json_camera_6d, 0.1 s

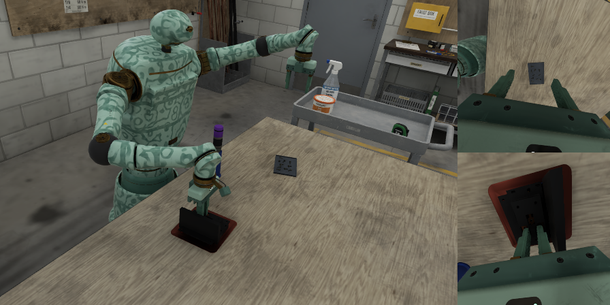R -84 194 1106, -8 86 51, -46 42 -78, 15. L 288 -273 1458, -8 86 50, 89 30 -36, 76. Base. Camera 784, 9 -86 -50
{"right": {"position": [-0.084, 0.194, 1.106], "rotation": [0.883, 0.299, -0.361, -0.461, 0.417, -0.783], "gripper": 0.015}, "left": {"position": [0.288, -0.273, 1.458], "rotation": [0.456, -0.416, 0.787, 0.886, 0.296, -0.357], "gripper": 0.076}, "base": [0.000, 0.000, 0.000]}

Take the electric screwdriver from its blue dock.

{"right": {"position": [-0.084, 0.184, 1.101], "rotation": [0.884, 0.299, -0.360, -0.460, 0.416, -0.784], "gripper": 0.015}, "left": {"position": [0.288, -0.273, 1.458], "rotation": [0.455, -0.417, 0.787, 0.886, 0.296, -0.356], "gripper": 0.076}, "base": [0.000, 0.000, 0.000]}
